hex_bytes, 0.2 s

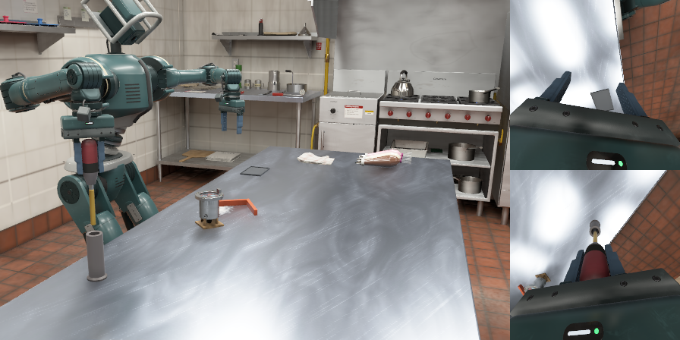R -378 277 1139, 1 100 -3, -89 -1 -46, 36. L -90 324 2023, -1 100 -1, -67 0 74, 84. Base. Camera 553, 0 24 97, 100 -1 0

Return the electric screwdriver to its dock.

800800800800800800FFF7F080D7FF7F87F68073D0800800800
